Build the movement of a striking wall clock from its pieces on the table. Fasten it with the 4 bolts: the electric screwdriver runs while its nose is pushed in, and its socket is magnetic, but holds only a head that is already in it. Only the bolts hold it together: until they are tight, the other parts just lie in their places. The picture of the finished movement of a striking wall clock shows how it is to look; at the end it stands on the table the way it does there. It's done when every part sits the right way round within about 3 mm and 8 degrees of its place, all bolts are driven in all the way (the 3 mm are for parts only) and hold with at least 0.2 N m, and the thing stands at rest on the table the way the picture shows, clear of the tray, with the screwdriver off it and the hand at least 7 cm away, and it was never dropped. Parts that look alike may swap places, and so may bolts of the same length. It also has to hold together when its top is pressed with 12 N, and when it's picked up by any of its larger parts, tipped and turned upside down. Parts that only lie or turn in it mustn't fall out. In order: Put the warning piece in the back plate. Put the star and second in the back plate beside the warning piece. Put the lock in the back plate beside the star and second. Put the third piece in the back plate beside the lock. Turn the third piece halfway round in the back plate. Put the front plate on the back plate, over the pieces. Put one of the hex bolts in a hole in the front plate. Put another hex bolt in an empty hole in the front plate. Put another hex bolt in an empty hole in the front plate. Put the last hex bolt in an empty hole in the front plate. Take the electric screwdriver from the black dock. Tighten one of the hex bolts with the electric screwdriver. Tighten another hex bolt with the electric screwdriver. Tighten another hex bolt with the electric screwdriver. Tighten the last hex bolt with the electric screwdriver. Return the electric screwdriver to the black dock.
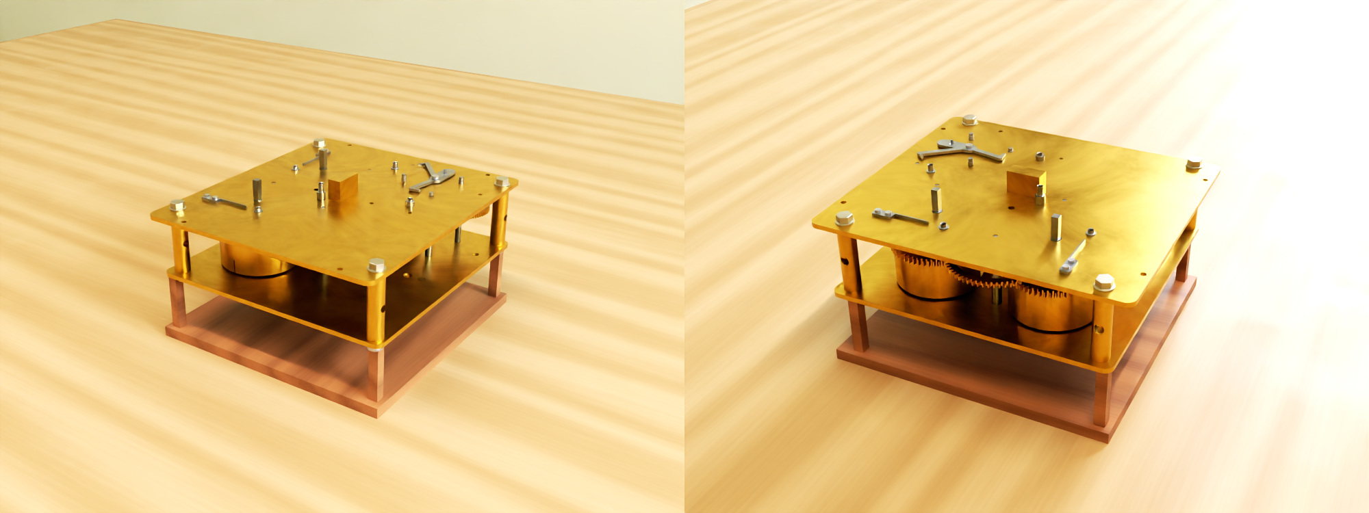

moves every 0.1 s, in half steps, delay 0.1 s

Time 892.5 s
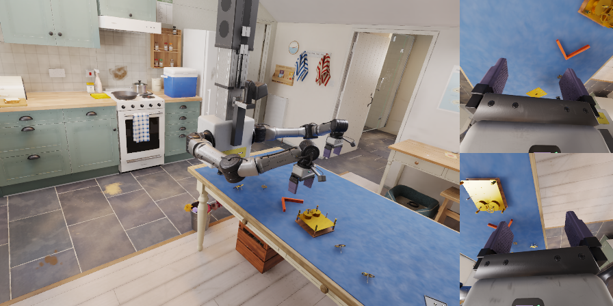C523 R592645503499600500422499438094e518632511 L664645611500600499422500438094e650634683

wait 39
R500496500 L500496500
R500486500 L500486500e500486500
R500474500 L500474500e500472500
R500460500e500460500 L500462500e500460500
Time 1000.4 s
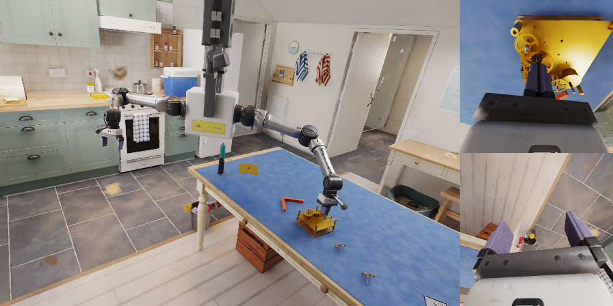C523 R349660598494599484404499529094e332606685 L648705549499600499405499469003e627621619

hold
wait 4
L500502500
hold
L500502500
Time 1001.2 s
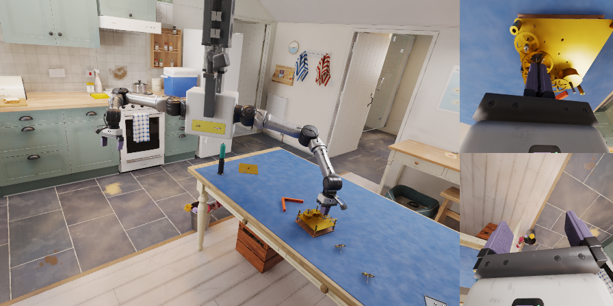C523 R349660598494599484404499529094e332606685 L647706550499600499405499468003e627621619

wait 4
L500502500
L499502498
hold
L499502498
hold
hold
hold
L499502498500500500515
L499502498500500500504
hold
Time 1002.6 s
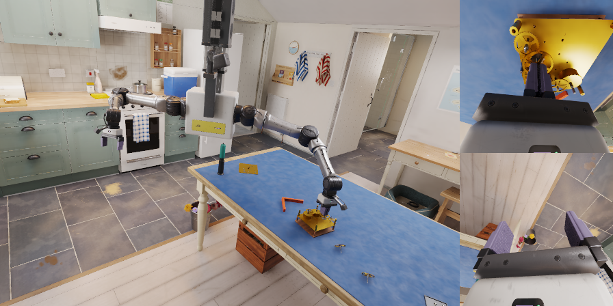C523 R349660598494599484404499529094e332606685 L647706550499600500405499469003e627622619

hold
hold
hold
hold
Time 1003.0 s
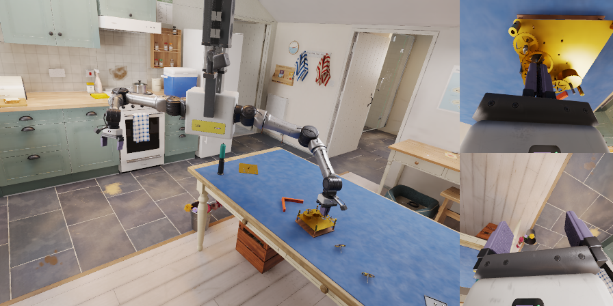C523 R349660598494599484404499529094e332606685 L647706549499600499405499469005e627622618

hold
L500502500500500500505
hold
hold
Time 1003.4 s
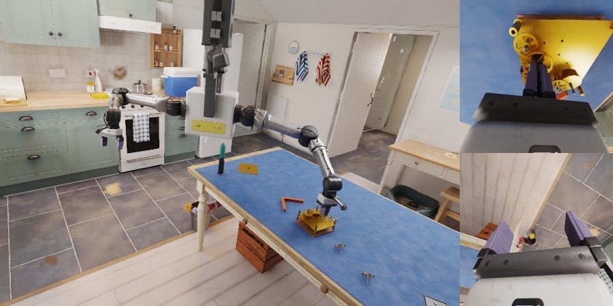C523 R349660598494599484404499529094e332606685 L647706549499600499405499469004e627622618

hold
hold
hold
hold
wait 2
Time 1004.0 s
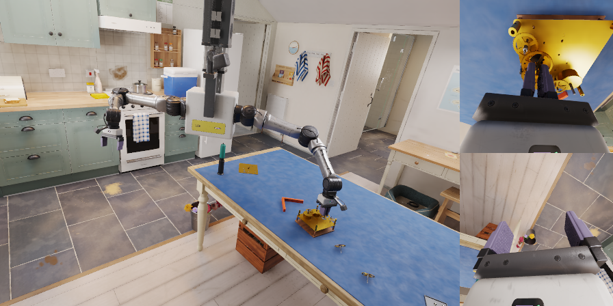C523 R349660598494599484404499529094e332606685 L647706549499600499405499469009e627622618

hold
L500496500
L502490499
L502480499
L500472500
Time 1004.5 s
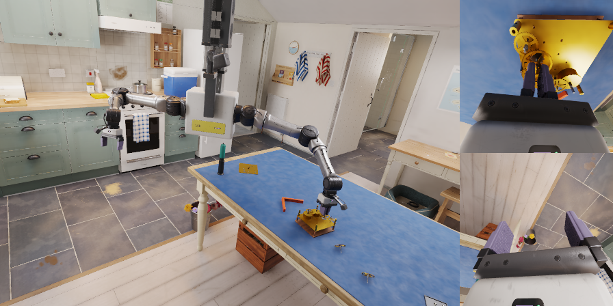C523 R349660598494599484404499529094e332606685 L648704549499600499405499469009e627621619

L500462500
L500448500
L500438500
L501438502
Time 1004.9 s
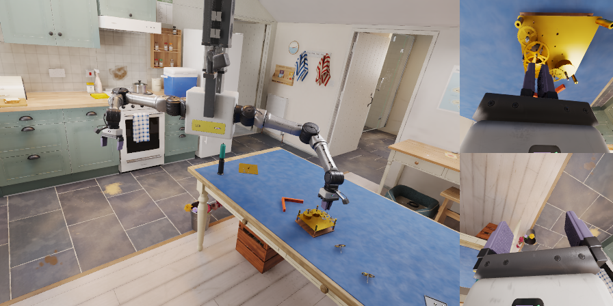C523 R349660598494599484404499529094e332606685 L647695549499600499405499469009e629618621

L498446501
L498462501
L500476500
hold
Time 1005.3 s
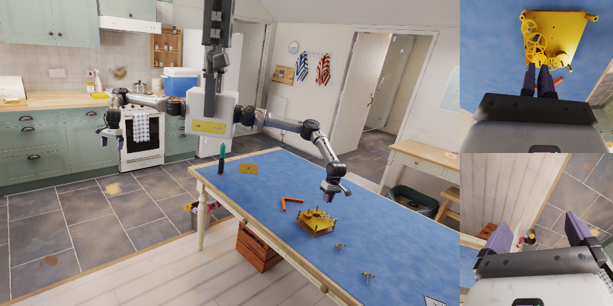C523 R349660598494599484404499529094e332606685 L647685550499600499405499469009e630614625

hold
hold
hold
L500500500
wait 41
R500498500 L500498500
R500488500e500488500 L500488500e500484500
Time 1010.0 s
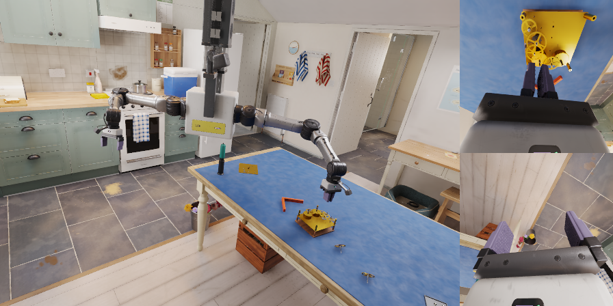C523 R349660598494599484404499529094e332606685 L647684549499600499405499469009e630613625

R500472500e500470500 L500470500e500466500
R500456500e500454500 L499456498e500452500
R500448500e500446500 L500450500e500446500
R500444500e500442500 L500444500e501444502
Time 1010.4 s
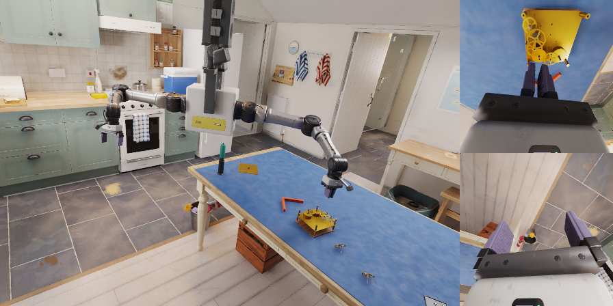C523 R349653598494599484404499529094e332600685 L647677549499600499405499469009e630607625

R500448500e500446500 L500446500e501446502
R500458500e500456500 L500458500e500456500
R500472500 L500472500
R500488500
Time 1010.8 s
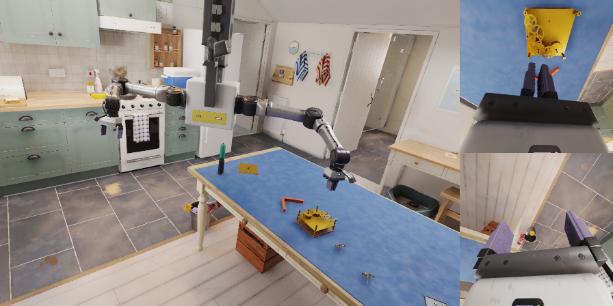C523 R349642598494599484404499529094e332589685 L647667549499600499405499469009e630596625

hold
hold
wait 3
B503503499
B509509498
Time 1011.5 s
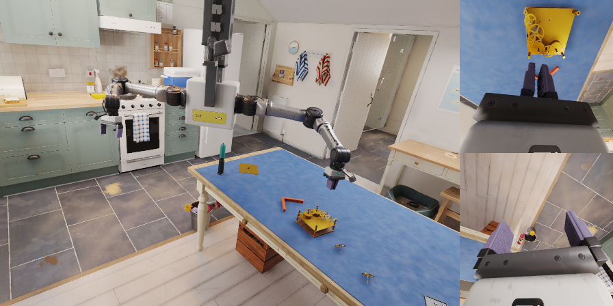C523 R349642598494599484404499529094e332588685 L647666549499600499405499469009e630595625

B518517497
B526525495
B532533493
B537538492
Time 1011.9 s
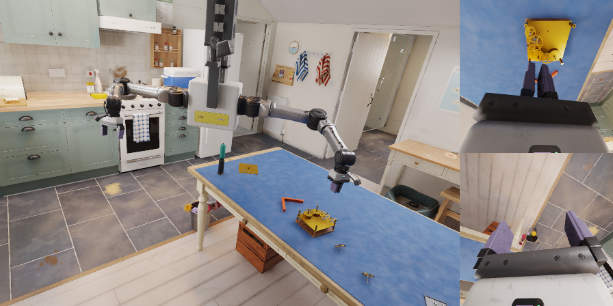C523 R355641590494599484405499530094e341588676 L653666538499600499405499470009e639595611

B541542492
B544545491
B546547490
B545549490
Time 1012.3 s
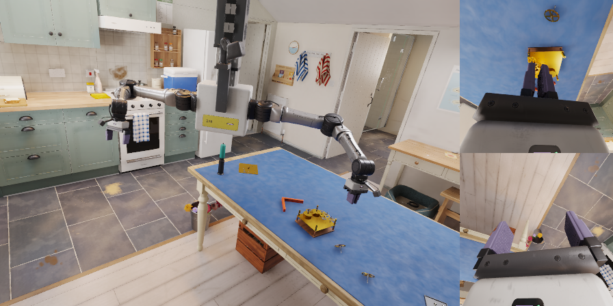C523 R369642573494599485405499532094e358588658 L666666513499600499404499472009e654595586

B544548491
B542545491
B538542492
B532537493
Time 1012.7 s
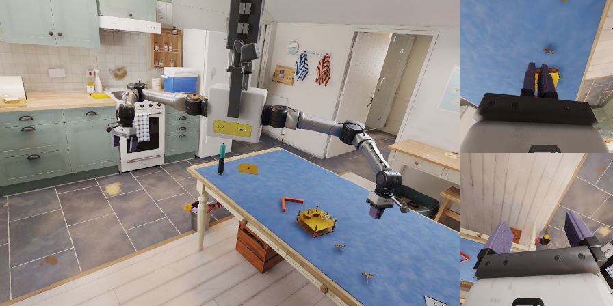C523 R385641555493599485406499535094e375588641 L679666486499600499403499475009e669595561

B526530494
B520523495
B514515497
B506507499
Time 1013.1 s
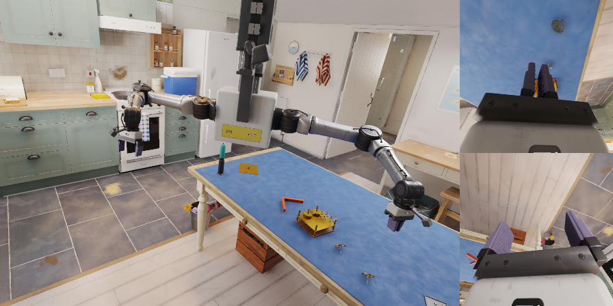C523 R393642545493599485407499537094e383588633 L687666472499600499403499476009e676595549

hold
hold
hold
hold
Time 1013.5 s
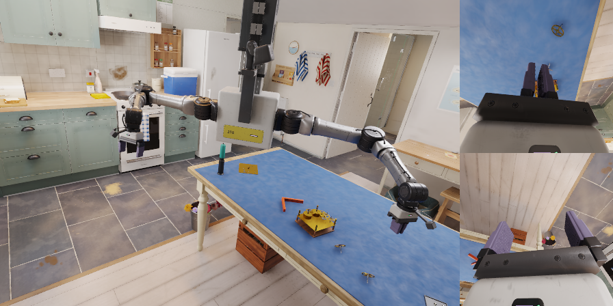C523 R395642544493599485407499537094e385588632 L688666471499600500403499477009e677595547

hold
hold
hold
hold
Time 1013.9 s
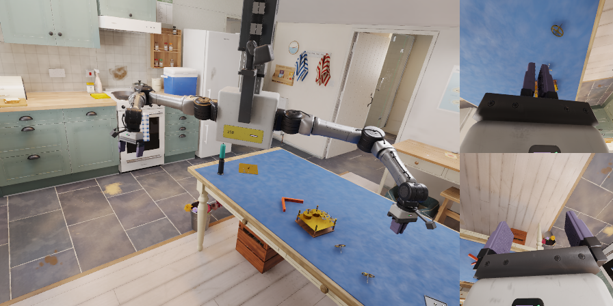C523 R395642544493599485407499537094e385588632 L688666470499600499403499477009e677595547

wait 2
L498502501502498499503
L494510505504490498500
L487518509506482495500
L481524512511476490500
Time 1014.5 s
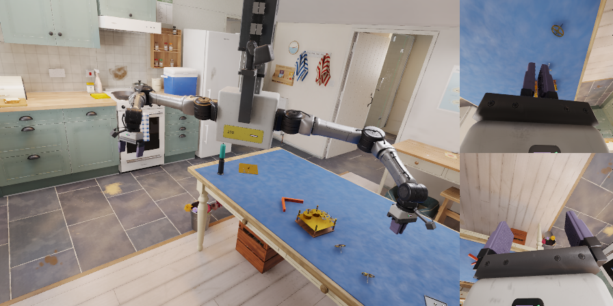C523 R395642544493599485407499537094e385588632 L687667471499600501404500474009e677595547

L477530512512472489500
L476532515513468491500
L477530517513468491500
L477528517514468488500
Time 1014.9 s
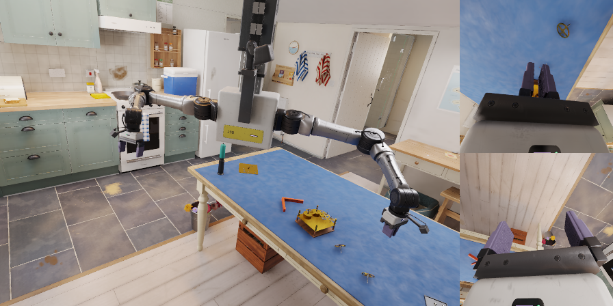C523 R395642544493599485407499537094e385588632 L683673473505599510411509455012e676597545

L474528516515470490500
L474528516513470491500
L475530518512468489500
L475530518512468489500
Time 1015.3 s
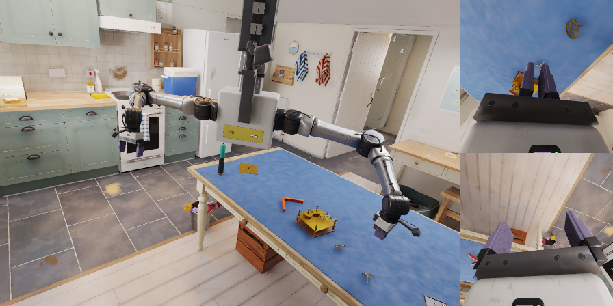C523 R395642544493599485407499537094e385588632 L677680477510597523428523435012e674600540

L473528517513470491500
L474528518513470491500
L474528518513468491500
L474528518512468489500
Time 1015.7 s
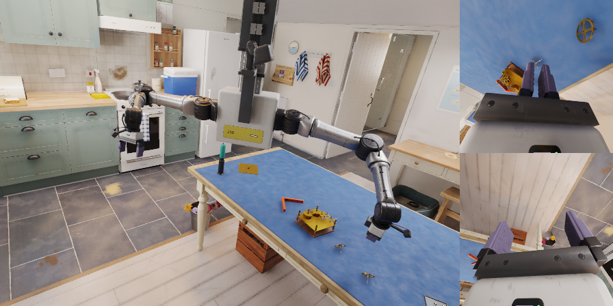C523 R395642544493599485407499537094e385588632 L672686481510594534444533424012e672602536

L474528518512468489500
L471528518513470491500
L471528518513470491500
L473528517513468491500e482514475
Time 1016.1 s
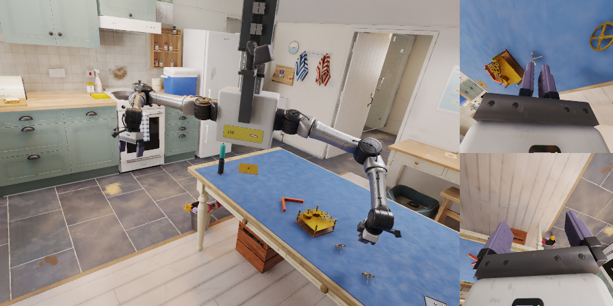C523 R395642544493599485407499537094e385588632 L666692485508589545466544417012e669606532

L476528515513468491500
L479524511512470489500
L481524515512470489500
L483524516510476493500
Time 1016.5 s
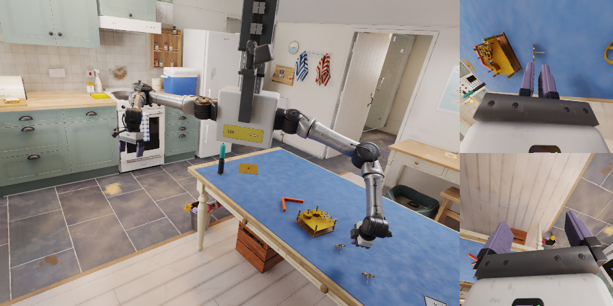C523 R395642544493599485407499537094e385588632 L661698488503584554490554417012e666610528

L484528517507484496500
L487532518504492498500
L490532519
L494530519
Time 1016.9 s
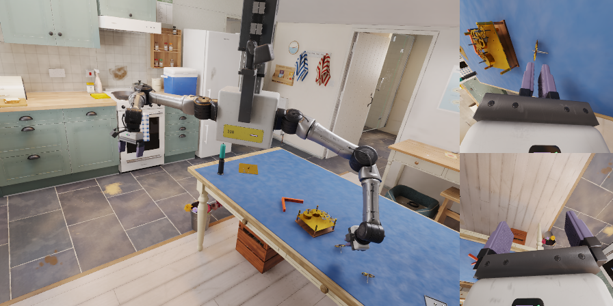C523 R395642544493599485407499537094e385588632 L657704491498580559503559420012e664614526

L499524516
L501514511
hold
hold
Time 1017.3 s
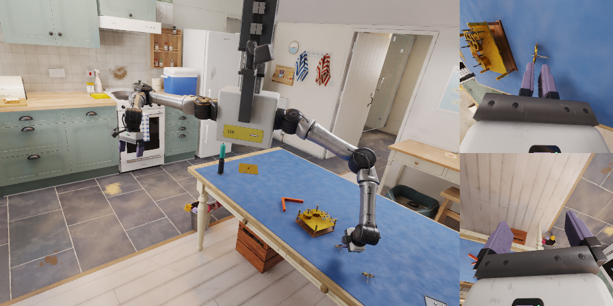C523 R395642544493599485407499537094e385588632 L657709495498581559503559420012e663616527

hold
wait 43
L501506506
L501514515
L502520521
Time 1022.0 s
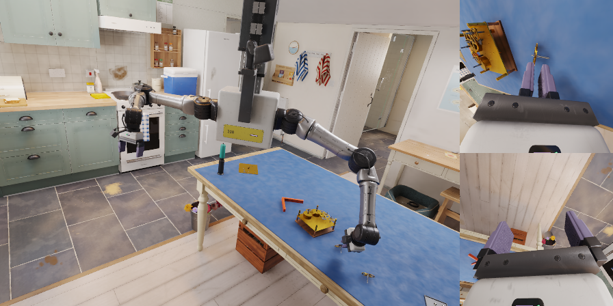C523 R395642544493599485407499537094e385588632 L657709495498581559503559419012e664616527

L503520519
L503518514502502499500
L499514512
L498512510500500500500
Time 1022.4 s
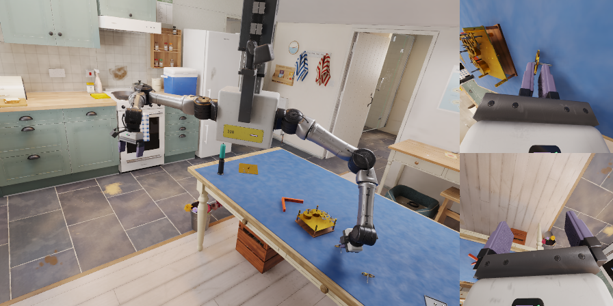C523 R395642544493599485407499537094e385588632 L657714499499580560502560420012e664617528

L498512510
L499508507
hold
hold
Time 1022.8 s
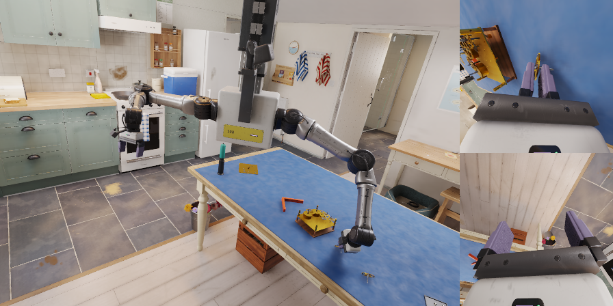C523 R395642544493599485407499537094e385588632 L657716501499580560503560420012e664618528

L502500499
hold
L499500498500500500488
hold
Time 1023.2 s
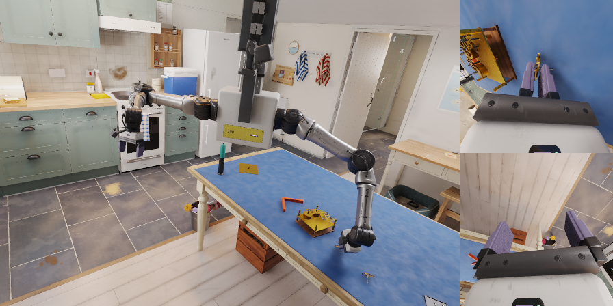C523 R395642544493599485407499537094e385588632 L657716501499580560503560420012e664618528

L500500500
hold
hold
hold
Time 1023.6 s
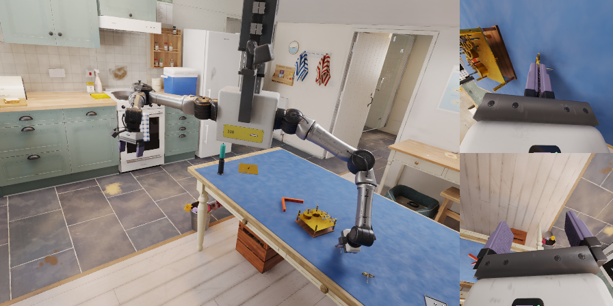C523 R395642544493599485407499537094e385588632 L657716501499580560503560420002e664618528

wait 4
L500498500
L500488500
L504480498500502500500
L508482494500512500500
L510488493500522500500
